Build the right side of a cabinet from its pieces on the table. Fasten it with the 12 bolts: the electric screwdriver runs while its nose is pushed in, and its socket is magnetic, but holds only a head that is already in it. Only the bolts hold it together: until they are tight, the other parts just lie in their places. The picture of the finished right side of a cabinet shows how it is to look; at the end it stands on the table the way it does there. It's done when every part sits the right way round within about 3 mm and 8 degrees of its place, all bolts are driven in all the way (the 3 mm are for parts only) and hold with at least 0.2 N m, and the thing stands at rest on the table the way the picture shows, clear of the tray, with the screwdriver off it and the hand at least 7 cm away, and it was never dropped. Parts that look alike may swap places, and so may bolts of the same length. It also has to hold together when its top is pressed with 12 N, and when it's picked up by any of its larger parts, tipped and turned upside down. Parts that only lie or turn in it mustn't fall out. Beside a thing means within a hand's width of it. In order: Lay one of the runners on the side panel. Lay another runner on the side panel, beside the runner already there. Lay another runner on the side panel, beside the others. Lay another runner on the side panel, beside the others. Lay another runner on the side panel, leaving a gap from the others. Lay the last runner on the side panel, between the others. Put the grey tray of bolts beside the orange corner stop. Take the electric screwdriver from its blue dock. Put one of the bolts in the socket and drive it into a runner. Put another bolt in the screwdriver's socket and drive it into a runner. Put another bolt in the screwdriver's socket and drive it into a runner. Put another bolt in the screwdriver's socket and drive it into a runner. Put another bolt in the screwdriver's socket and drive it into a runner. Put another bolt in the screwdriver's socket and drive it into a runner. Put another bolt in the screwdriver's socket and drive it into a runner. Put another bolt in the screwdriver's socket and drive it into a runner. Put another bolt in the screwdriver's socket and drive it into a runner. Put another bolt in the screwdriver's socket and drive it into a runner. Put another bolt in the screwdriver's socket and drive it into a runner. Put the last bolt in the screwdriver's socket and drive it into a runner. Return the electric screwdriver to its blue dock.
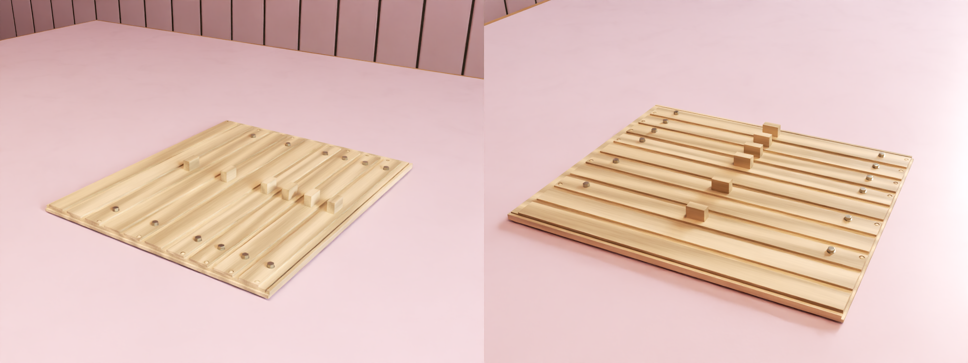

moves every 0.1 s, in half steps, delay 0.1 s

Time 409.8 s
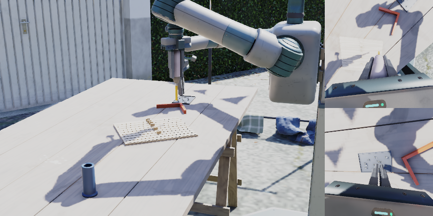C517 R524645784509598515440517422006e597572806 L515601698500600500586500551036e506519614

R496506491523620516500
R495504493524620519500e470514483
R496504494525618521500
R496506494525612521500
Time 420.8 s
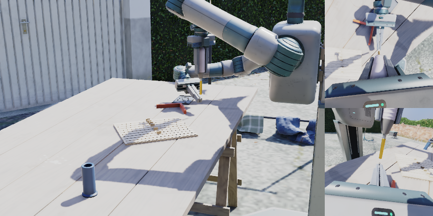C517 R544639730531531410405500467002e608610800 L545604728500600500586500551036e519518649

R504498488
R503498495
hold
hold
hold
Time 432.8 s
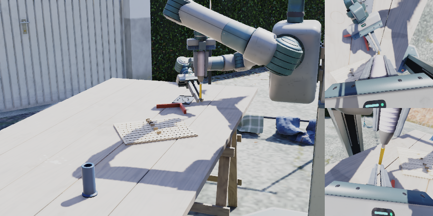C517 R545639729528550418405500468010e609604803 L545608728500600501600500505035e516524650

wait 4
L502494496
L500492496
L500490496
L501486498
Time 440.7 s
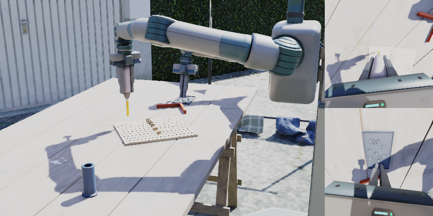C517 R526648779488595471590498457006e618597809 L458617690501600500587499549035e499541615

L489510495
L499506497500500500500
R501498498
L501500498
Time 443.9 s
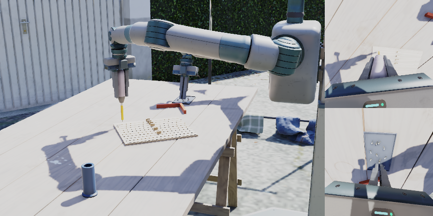C517 R526650780487595472591500459006e618597809 L453620688500600501586500551035e498544616

hold
hold
hold
hold
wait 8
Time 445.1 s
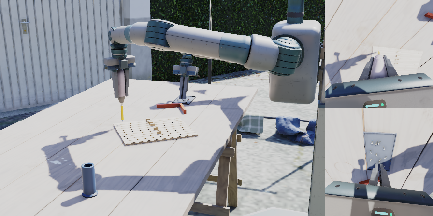C517 R526650780487595472591500459006e618597809 L453620688500600501586500551035e498544616

hold
R501498498
R501500498 L502496501
R501502498 L500500504
R501506498 L498504508
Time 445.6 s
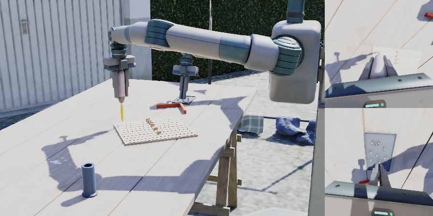C517 R526650780487595472591500459006e618597809 L453620688500600501586500551035e498544616

R503508499 L496510509
R503510499 L496510507
R501508498 L498510504
R501506498 L500506500
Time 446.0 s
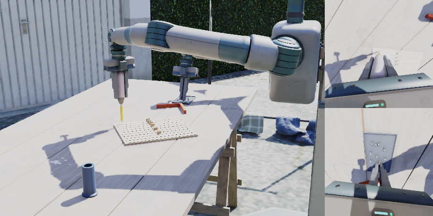C517 R526652780487595472591500459006e618598809 L453622690500600500586500551035e499546618

R501504498 L501504498
hold
hold
hold
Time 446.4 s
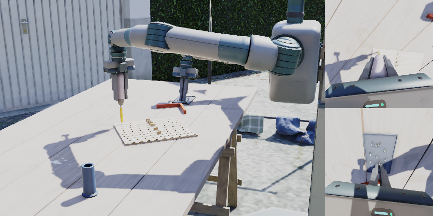C517 R525653780487595472591500459006e618599808 L452624690500600500586500551035e499547619

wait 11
L502498496
R502498496 L501502498
R500496496 L501506498
L500508496
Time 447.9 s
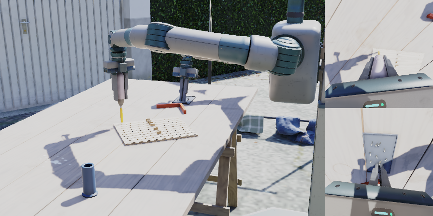C517 R525653780487595472591500459006e618599808 L452624691500600500586500551035e499547619

L503510495
R501500498 L503512495
L504510496
L504510500
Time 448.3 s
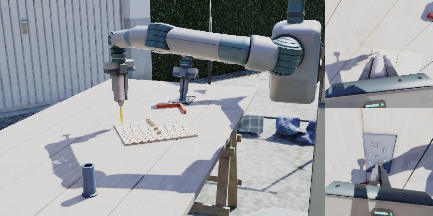C517 R526653780487595472591500459006e618599808 L452625690500600501586500551035e498547619

R501500498500500500503
R501500498500500500503 L502508501
L500508500
L501508498
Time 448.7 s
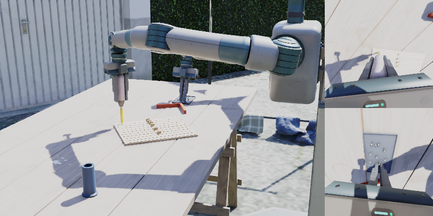C517 R525653780487595471591500459008e618599808 L453625691500600500586500551035e498548619

L502508496
hold
R501500498500500500492
hold
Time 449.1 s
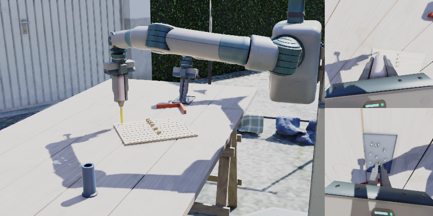C517 R525653780487595471591500459008e618599808 L453626691500600500586500551035e498548619

L501508498
hold
hold
hold
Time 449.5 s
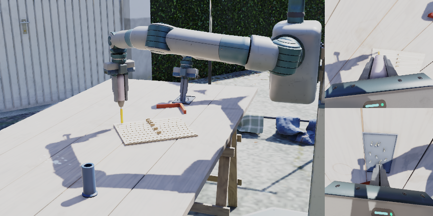C517 R526653780487595471591500459002e618599808 L453626691500600500586500551035e498548619

hold
L502508496
hold
hold
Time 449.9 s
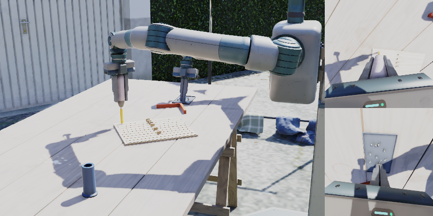C517 R526653780487595471591500459002e618599808 L453626691500600500586500551035e498548619

L501508498
hold
hold
R501498498
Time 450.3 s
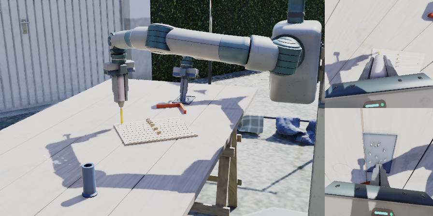C517 R526653780487595471591500459002e618599808 L452626690500600500586500551035e498548619

R501494498
R501488498
R501484498
R501480498
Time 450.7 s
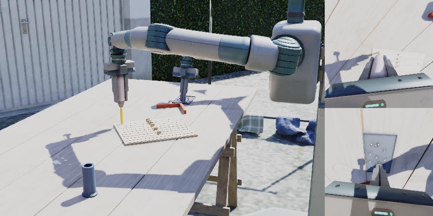C517 R526653780487595471591500459002e618599808 L452626691500600500586500551035e498548620

R501482498
R501484498
hold
hold
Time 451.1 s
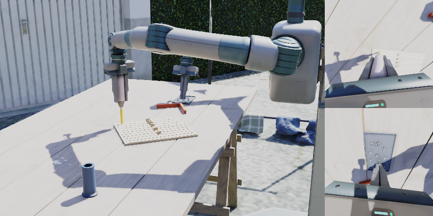C517 R526650780487595471591500459002e618598809 L452626691500600500586500551035e498548619

hold
hold
hold
hold
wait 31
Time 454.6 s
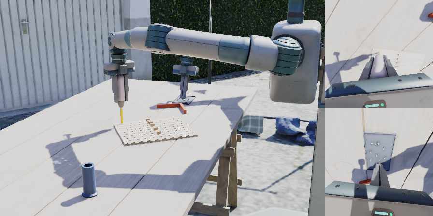C517 R526650780487595471591500459002e618597809 L452626691500600500586500551035e498548619

R499494497
R499488497 L503504499
R501480494497504496500 L504502500501500503500
R504472487491516491500 L508500502498500508500e503488504
R511470474483532480500 L518500504494500517500
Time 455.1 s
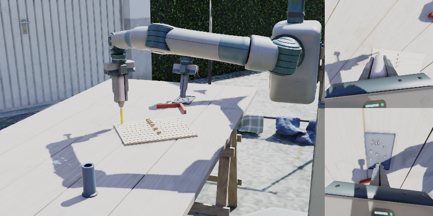C517 R526648779488595471591499458002e618597809 L453626691500600500586501551035e498548619

R515474461473552469500 L527500509490500529500
R521482448465568454500 L537504512488500538500
R523488440460578442500e474510489 L542508514486502542500
R523490436459582435500 L542512514486502542500
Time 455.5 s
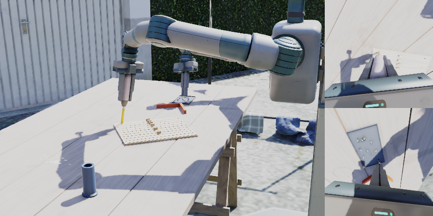C517 R528644773495591459571474434002e616597808 L457626692482598493584519550035e500541620

R523490436460582427500 L538512512485502539500
R523490436463580421500 L533510510488500534500
R521490435467576414500 L526502506493500523500
R523490436471572410500 L524492505496500512500
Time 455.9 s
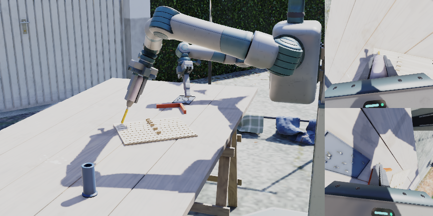C517 R532643763507579439516438423002e612599806 L463628695459590484577543547035e503535627

R523488436475568407500 L530476508499500502500
R528486436477562402500e480514486 L547462514502500496500
R528486438481558399500 L573456525504500491500
R527486437483552395500 L595454534505500485500
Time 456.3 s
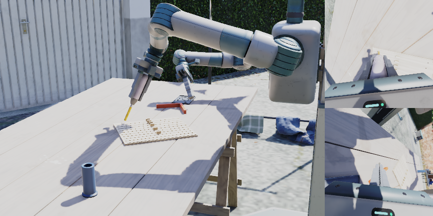C517 R536641752519561423451438439002e609602804 L469625697458589483576545547035e505532630

R524488438485544394500 L613456543507500481500
R522488437488536398500 L620458546508500479500e518476527
R523488436492528413500 L625458549508500479500
R525490432495520433500 L629460551508500479500
